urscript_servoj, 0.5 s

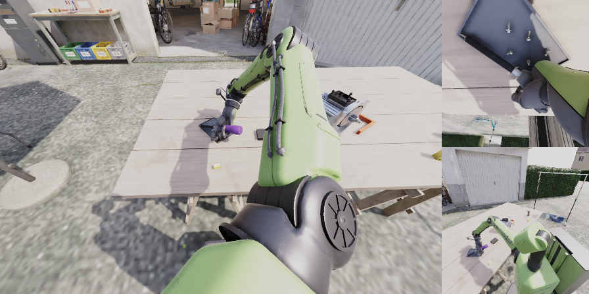R joints -56 123 75 83 -127, 409 -348 54, -8 100 -2, -24 -4 -97, 0, tips 19 61 119, 15 66 125, 6 41 74, -10 36 67. Torso joints 487. Base. Head -48 50. Camera 100 -58 478, 43 -48 -76, -74 -67 0
servoj([-0.9750, 2.1518, 1.3026, 1.4476, -2.2102])
rq_move(255)
set_thumb([0.019, 0.061, 0.119])
set_index([0.015, 0.066, 0.125])
set_middle([0.006, 0.041, 0.074])
set_ring([-0.010, 0.036, 0.067])
set_torso([0.487])
set_base([0.000, 0.000, 0.0000])
set_head([-0.8377, 0.8710])

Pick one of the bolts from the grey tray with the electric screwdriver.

servoj([-0.9905, 2.1901, 1.2960, 1.4309, -2.1936])
set_thumb([0.020, 0.079, 0.107])
set_index([0.021, 0.033, 0.110])
set_middle([0.006, 0.042, 0.072])
set_ring([-0.010, 0.038, 0.063])
set_torso([0.483])
set_base([0.000, 0.000, -0.0003])
set_head([-0.8361, 0.8719])
